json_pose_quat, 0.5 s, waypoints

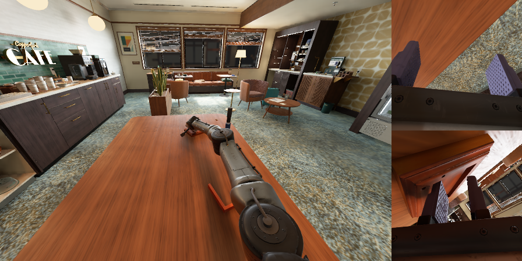R 300 -1010 44, 15 -75 -65, 84 -25 48, 30. L 560 298 139, 0 0 -100, 77 64 0, 94. Base. Head -84 29. Camera 170 -92 532, 10 -87 -48, -99 -11 0
{"right": {"position": [0.300, -1.010, 0.044], "rotation": [0.396, 0.776, 0.470, -0.141], "gripper": 0.030}, "left": {"position": [0.560, 0.298, 0.139], "rotation": [0.000, -0.424, -0.906, 0.000], "gripper": 0.094}, "base": [0.000, 0.000, 0.000], "head": [-1.460, 0.501]}

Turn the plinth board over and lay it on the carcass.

{"right": {"position": [0.305, -0.983, 0.040], "rotation": [0.378, 0.785, 0.472, -0.133]}, "left": {"position": [0.560, 0.301, 0.140], "rotation": [0.001, -0.424, -0.906, -0.001]}}
